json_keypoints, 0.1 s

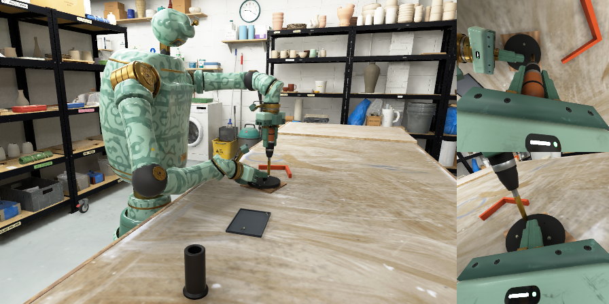R 472 -2 45, 71 65 -28, 67 -74 -1, 0. L 489 36 159, 0 0 -100, 71 71 0, 32. Base. Camera 535 -1092 385, -18 96 -23, 98 18 0
{"right": {"points": [387.2, -79.6, 78.7, 465.5, 5.3, 44.8, 478.9, -9.5, 44.6]}, "left": {"points": [489.1, 36.8, 279.3, 507.3, 54.7, 159.2, 470.7, 18.2, 159.4]}, "base": [0.0, 0.0, 0.000]}

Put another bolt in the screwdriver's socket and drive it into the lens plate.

{"right": {"points": [387.1, -79.6, 76.6, 465.0, 5.2, 41.5, 478.7, -9.9, 41.4]}, "left": {"points": [490.1, 36.8, 276.3, 504.8, 51.3, 156.2, 475.1, 21.7, 156.3]}}
